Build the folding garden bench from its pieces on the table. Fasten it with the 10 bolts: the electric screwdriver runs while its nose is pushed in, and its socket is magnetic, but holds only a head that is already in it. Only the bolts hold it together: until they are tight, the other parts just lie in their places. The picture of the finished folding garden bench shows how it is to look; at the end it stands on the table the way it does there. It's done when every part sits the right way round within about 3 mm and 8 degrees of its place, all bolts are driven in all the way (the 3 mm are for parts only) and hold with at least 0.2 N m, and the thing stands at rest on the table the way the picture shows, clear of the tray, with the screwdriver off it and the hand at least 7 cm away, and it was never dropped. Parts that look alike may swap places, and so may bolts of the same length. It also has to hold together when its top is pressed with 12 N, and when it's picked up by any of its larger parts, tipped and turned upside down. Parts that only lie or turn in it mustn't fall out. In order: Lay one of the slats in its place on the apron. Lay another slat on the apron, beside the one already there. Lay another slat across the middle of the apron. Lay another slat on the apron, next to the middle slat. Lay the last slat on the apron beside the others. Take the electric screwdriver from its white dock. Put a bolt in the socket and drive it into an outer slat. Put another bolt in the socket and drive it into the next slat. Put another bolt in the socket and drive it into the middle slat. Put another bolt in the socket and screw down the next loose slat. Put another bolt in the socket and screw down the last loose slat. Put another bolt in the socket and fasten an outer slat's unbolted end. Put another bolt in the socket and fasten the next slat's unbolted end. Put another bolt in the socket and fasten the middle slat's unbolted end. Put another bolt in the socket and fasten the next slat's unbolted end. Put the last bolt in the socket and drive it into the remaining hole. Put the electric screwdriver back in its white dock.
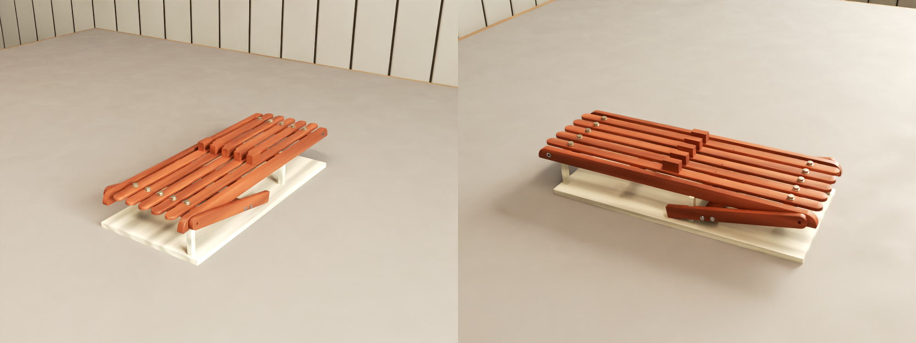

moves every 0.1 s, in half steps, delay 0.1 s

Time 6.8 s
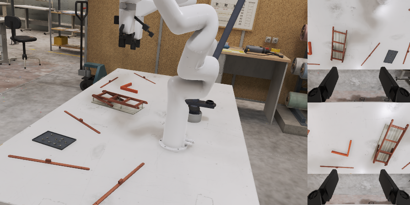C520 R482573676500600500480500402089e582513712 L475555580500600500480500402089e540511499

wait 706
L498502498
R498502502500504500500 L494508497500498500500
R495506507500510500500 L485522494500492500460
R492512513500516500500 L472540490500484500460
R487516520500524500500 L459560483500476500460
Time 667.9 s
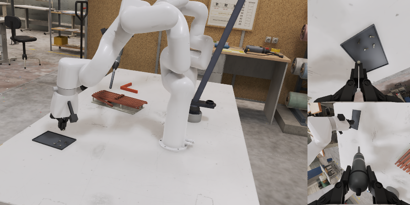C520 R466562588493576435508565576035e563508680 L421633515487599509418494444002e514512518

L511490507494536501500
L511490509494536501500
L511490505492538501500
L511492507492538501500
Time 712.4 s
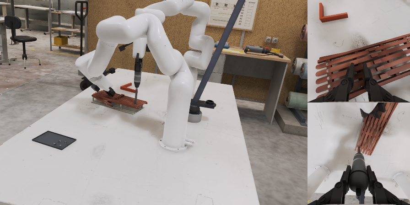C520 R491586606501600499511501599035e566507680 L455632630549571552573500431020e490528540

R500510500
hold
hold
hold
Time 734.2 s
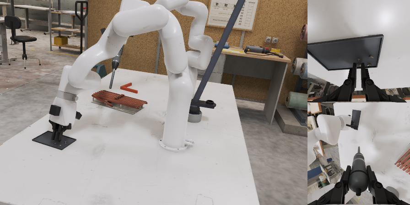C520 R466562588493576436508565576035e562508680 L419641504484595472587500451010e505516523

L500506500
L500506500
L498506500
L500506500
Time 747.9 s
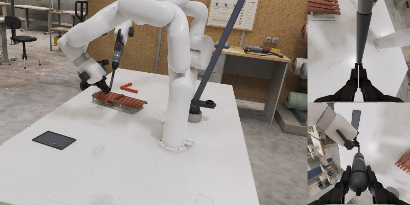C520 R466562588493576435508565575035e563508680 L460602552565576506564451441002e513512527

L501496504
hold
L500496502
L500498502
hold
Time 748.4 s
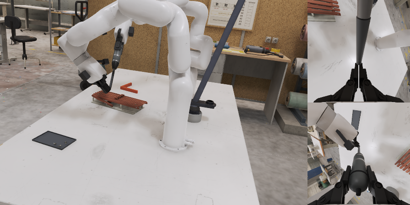C520 R466562589493576435508565576035e563508680 L460601552565576506564451441002e514512527

R502500498
hold
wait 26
L498498502501504496500
L498500502501510490500
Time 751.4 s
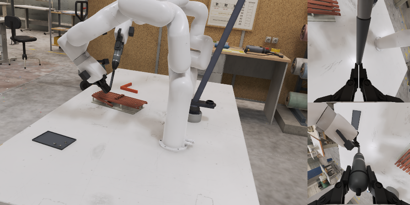C520 R466562588493576435508565576035e563508680 L460601552566575505561450439002e513512527

L499500504498514486500
L499500504498514488500
L498498502499506496500
L500498500501492506500
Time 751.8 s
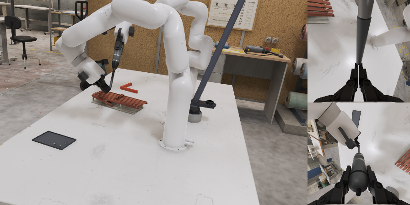C520 R466562588493576436508565576035e563508680 L460601553571571499554445436002e507514528

L502496500502482514500
L502496500502478518500
L502496500502478518500
L502496500504480516500
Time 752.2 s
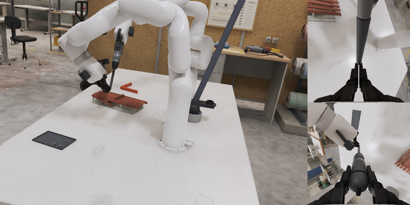C520 R466562589493576435508565576035e563508680 L460601552562578509568453444002e516511527

L502496500503486510500
L500498498
L498498500500498502500
hold
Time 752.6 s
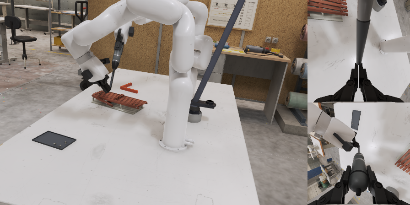C520 R466562588493576435508565576035e563508680 L460601552557581514573457448002e521509526

L500498500500500500500
hold
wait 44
L500502502500500500514
L500502502500500500504
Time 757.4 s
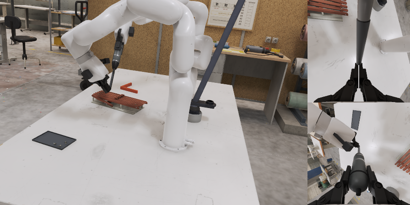C520 R466562588493576435508565576035e563508680 L460601552557581513573457448001e521509526

hold
R499494504
R499490508500502500500
R506484517504500499500 L500500498
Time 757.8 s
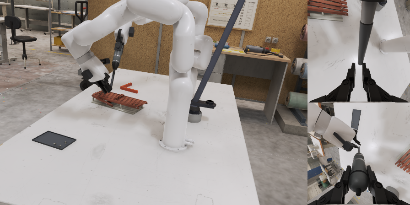C520 R467562589493576436508565576035e563508680 L460601553557581513573457447010e521509526

R512482527510500499500
R525484535518500500500 L500504498
R540494539526500497500 L500508498502500500500
R551506537532500496500 L497520505504500501500
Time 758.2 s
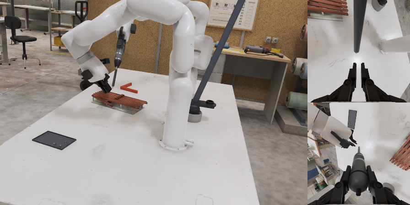C520 R470559594494582444509557582035e567507683 L460601552557581513573457447010e520510526

R554518539536500495500e517498520 L494532517506500503510
R557526537538500495500 L494540545512502502500
R555530537538500495500 L491538570517502504500
R555538533538500495500 L490530592519502506500
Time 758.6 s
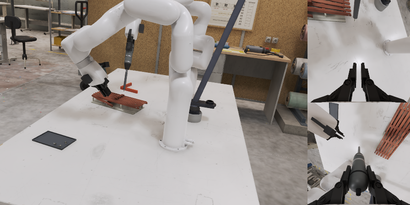C520 R482564603496594467511533594035e570507687 L459608558556581519574462444012e516511527

R552542527536498495500 L492520606519502507500
R543544522532498496500 L495514612519502507500
R533546518528500496500 L493512614519502506500
R520540511520500497500 L493510614521502505500
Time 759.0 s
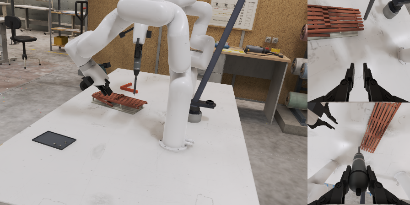C520 R491572608499600491511509599035e571507686 L457613580554580528574472438020e511513530

R513530504512500498500 L495512614521502507500
R502514502 L495514612521502507500
R502508500 L495516614521502505500
L495522612521500505500
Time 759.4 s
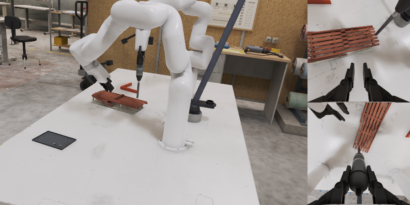C520 R493578609500600499511501599035e570507684 L456616607551576540573486433020e504517535

L496526605519500506500
L496536593519500506500
L496544575517500506500
L497544549513500504500
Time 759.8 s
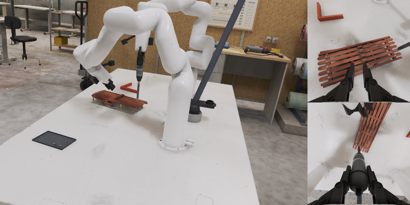C520 R493578609500600499511501599035e570507684 L455622624550572548573495432020e496523540

L498534529508500503500
L498520512
L501512506
L502508502
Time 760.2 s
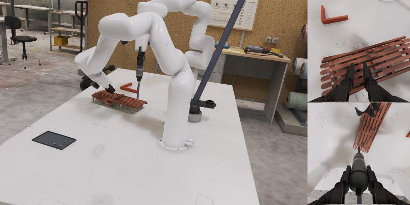C520 R493578609500600498511501599035e570507684 L455628630549571551573500431020e493526542

L500512498
L500512498
L500512500
L500508500
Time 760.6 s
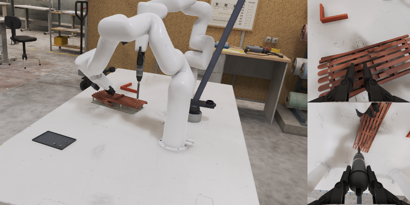C520 R493578609500600499511501599035e570507684 L455631630549571551573500431020e492527542

L502510498
L502510498
L503512495
hold
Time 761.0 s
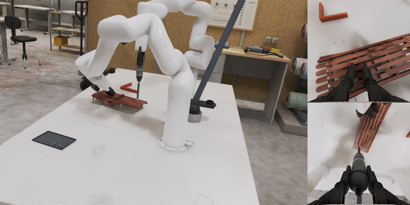C520 R493578609500600499511501599035e570507684 L455632630548571551573500431020e492527542

L503512495
hold
hold
hold
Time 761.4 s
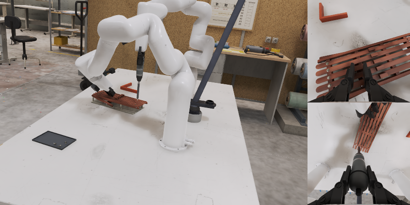C520 R493578609500600499511501599035e570507684 L455632630548571552573500431020e492527542

hold
hold
hold
hold
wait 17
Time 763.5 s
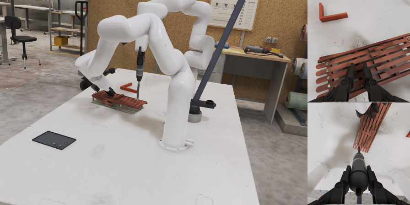C520 R493578609500600499511501599035e570507684 L455632630548571552573500431020e492527542

hold
hold
hold
hold
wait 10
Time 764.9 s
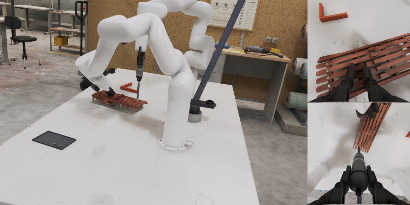C520 R493578609500600499511501599035e570507684 L455632630548571552573500431020e492527542

hold
hold
hold
hold
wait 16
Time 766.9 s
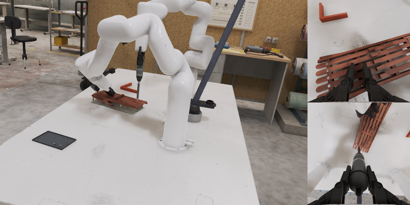C520 R493578609500600499511501599035e570507684 L455632630548571552573500431020e492527542

hold
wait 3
R500502500
R498512500
R500518502
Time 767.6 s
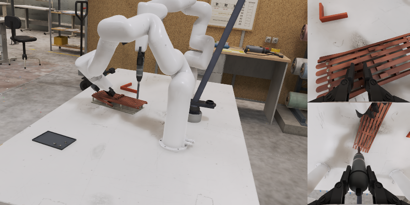C520 R493580609500600499511501599035e570507684 L455632630548571552573500431020e492527542

R500520500
R500512498
R500510500
R500506500
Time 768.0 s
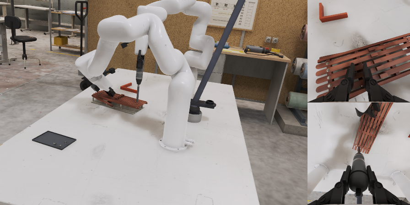C520 R493583609500600499511501599035e570507684 L455632630548571552573500431020e492527542

R498502500
R500502500
R500502500
R500502500
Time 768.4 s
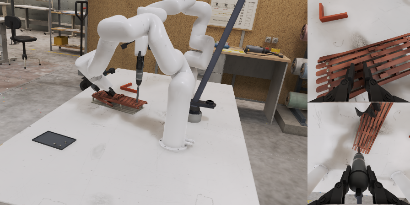C520 R493584609500600499511501599035e569507684 L455632630548571552573500431020e492527542

hold
hold
hold
hold
R500498500
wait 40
R500500500
hold
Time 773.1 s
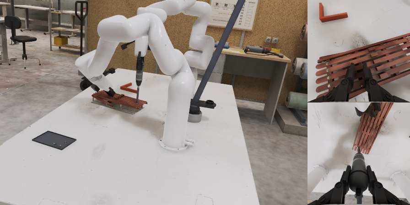C520 R493585609500600499511501599035e569507684 L455632630548571552573500431020e492527542

R500502500
R500502500
R500502500
hold
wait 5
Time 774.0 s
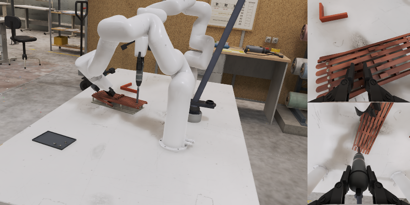C520 R493585609500600499511501599035e569507684 L455632630548571552573500431020e492527542

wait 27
R500502500
R500506500
R500510500
R500510500
R500510500
R500510500
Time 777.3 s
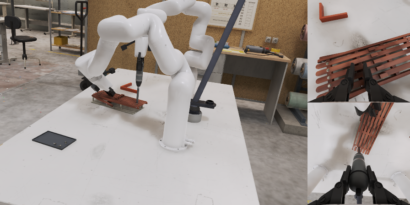C520 R493586609500600499511501599035e569507684 L455632630548571552573500431020e492527542

R500510500
hold
hold
hold
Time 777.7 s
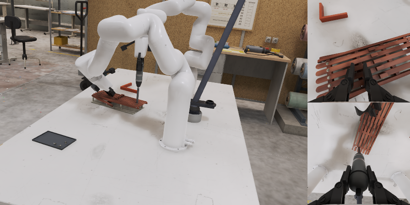C520 R493586609500600499511501599035e569507683 L455632630548571552573500431020e492527542

hold
R502510500
hold
hold
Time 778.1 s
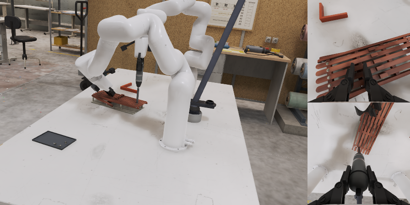C520 R493586609500600499511501599035e569507684 L455632630548571552573500431020e492527542

hold
hold
hold
R500508500
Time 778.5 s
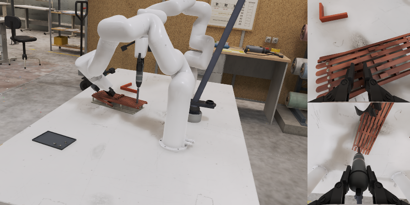C520 R493587609500600499511501599035e569507684 L455632630548571552573500431020e492527542

hold
R500510500
hold
hold
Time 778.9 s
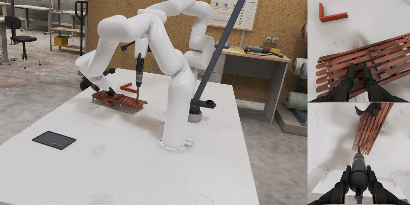C520 R493587609500600499511501599035e569507683 L455632630548571552573500431020e492527542

hold
hold
R500510500
hold
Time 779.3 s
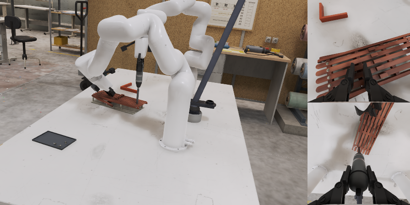C520 R493587609500600499511501599035e569507683 L455632630548571552573500431020e492527542

hold
hold
hold
R500510502
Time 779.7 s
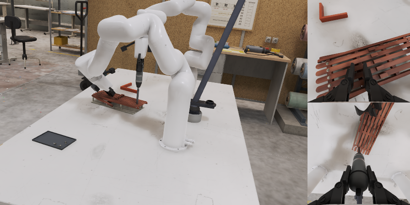C520 R493587609500600499511501599035e569507683 L455632630548571552573500431020e492527542

hold
hold
hold
hold
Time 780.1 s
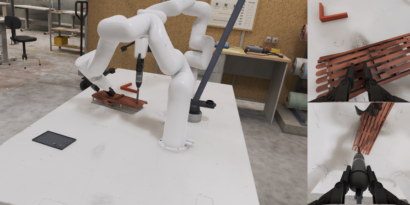C520 R493587609500600499511501599035e569507683 L455632630548571552573500431020e492527542

R500508500
R500500500
R500492502
hold
hold
